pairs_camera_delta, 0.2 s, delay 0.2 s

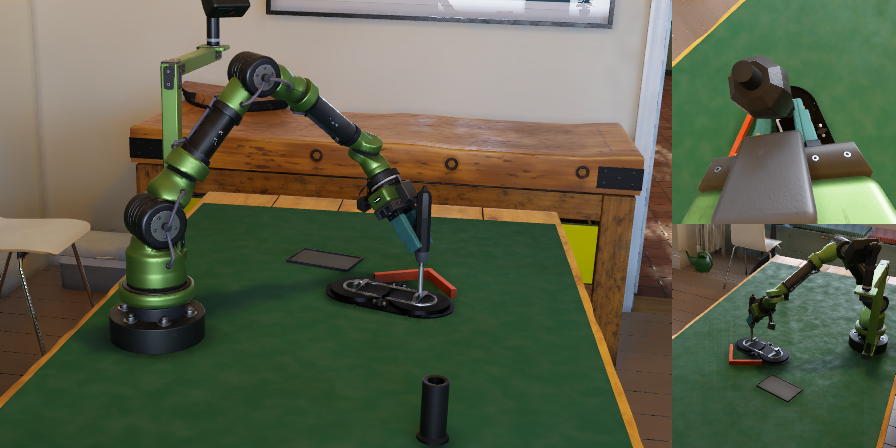R 162 36 1855, 48 86 -17, -63 20 -75, 28. Camera 1449, 3 -96 -29

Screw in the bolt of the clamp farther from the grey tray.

position x=-1 y=+7 z=+1 rotation rx=+0.3 ry=+0.0 rz=+0.4 grip=-28
